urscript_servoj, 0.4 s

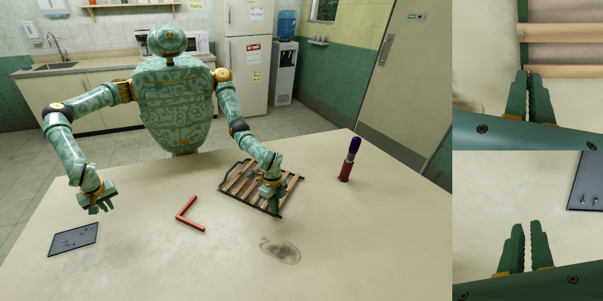R joints 106 40 -117 73 -102 98 -23, 542 -314 85, -26 -1 -97, 35 -93 -9, 9. L joints 66 2 5 45 28 -110 58, 684 294 40, 16 10 -98, -46 89 1, 5. Torso joints 257. Base. Camera 1193 -9 692, -81 19 -55, 25 97 -3
servoj([1.8581, 0.6934, -2.0451, 1.2677, -1.7732, 1.7184, -0.4075]) # right
rq_move(234) # right
servoj([1.1585, 0.0296, 0.0855, 0.7922, 0.4894, -1.9243, 1.0130]) # left
rq_move(243) # left
set_torso([0.257])
set_base([0.000, 0.000, 0.0000])

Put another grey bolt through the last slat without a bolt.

rq_move(233) # right
servoj([1.1623, 0.0289, 0.0811, 0.7818, 0.4862, -1.9132, 1.0127]) # left
